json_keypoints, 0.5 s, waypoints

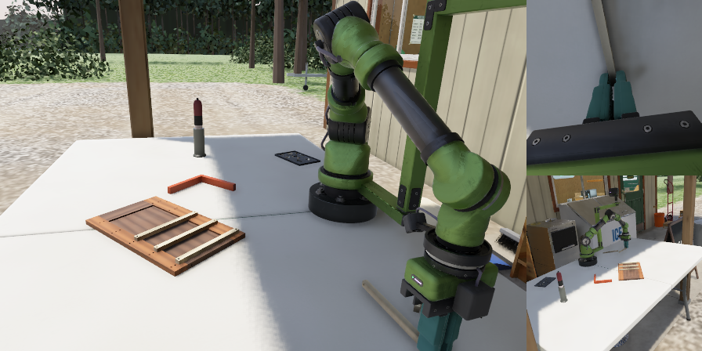R 89 473 26, 0 0 -100, -99 -10 0, 8. Camera 393 787 382, -22 -92 -33, -97 22 2
{"arm": {"points": [88.7, 473.1, 146.3, 103.3, 474.6, 26.4, 75.3, 471.8, 26.2]}}

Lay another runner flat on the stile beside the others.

{"arm": {"points": [230.4, 416.4, 163.2, 259.4, 390.9, 49.1, 239.6, 394.1, 45.2]}}
